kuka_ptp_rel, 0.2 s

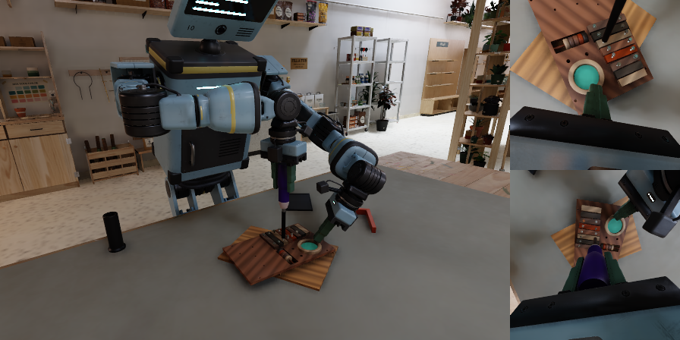R joints 105 13 -89 90 -94 88 -30, 471 -1 195, -1 3 -100, 96 29 0, 34. L joints 78 12 -63 50 86 -89 -101, 533 72 44, -34 -41 -85, -76 64 -1, 0. Torso joints 457. Base. Camera 1022 -445 472, -80 51 -31, 55 83 -3

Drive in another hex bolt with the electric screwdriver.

R: PTP_REL {A1 -0.03, A2 -0.08, A3 -0.02, A4 -0.07, A5 -0.03, A6 -0.03, A7 0.02}
R: GRIP(20.2)
L: GRIP(0.2)
